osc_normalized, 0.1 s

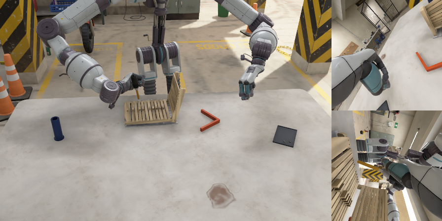R 342 -245 168, 16 94 -31, -92 26 29, 0, tips 86 117 98, 31 58 100, 7 49 87. L 693 118 171, 27 -5 -96, -43 89 -17, 0, tips 24 -51 133, 28 -65 134, 9 -55 79. Base. Camera 1711 -815 966, -75 37 -54, 44 90 0

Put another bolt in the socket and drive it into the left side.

[0.034, -0.009, 0.074, 0.004, 0.012, -0.002, 1.00, 0.000, 0.000, 0.000, 0.000, 0.000, 0.000, 0.000, 0.000, 0.000, -0.037, -0.091, 0.048, 0.004, -0.058, -0.077, 1.00, 0.000, 0.000, 0.000, 0.000, 0.000, 0.000, 0.000, 0.000, 0.000, 0.000, 0.000, 0.000]
